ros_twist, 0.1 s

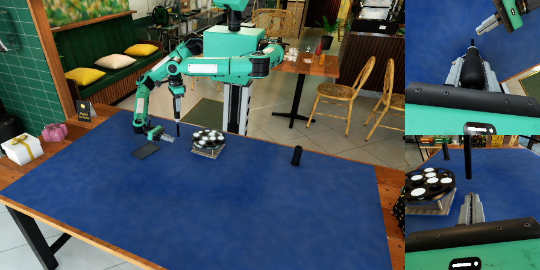R 599 -148 120, -2 98 -18, 98 5 17, 2. L 590 -109 322, 1 -1 -100, -70 -72 0, 35. Base. Camera 1598 478 915, -76 -34 -55, -40 91 0

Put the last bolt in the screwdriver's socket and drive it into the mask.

right_twist: {linear: {x: 0.001, y: 0.054, z: 0.016}, angular: {x: 0.43, y: 0.41, z: -0.01}}
right_gripper: {position: 0.000}
left_twist: {linear: {x: 0.000, y: 0.000, z: 0.000}, angular: {x: 0.00, y: 0.00, z: 0.00}}
left_gripper: {position: 0.000}
cmd_vel: {linear: {x: 0.000, y: 0.000}, angular: {z: 0.00}}
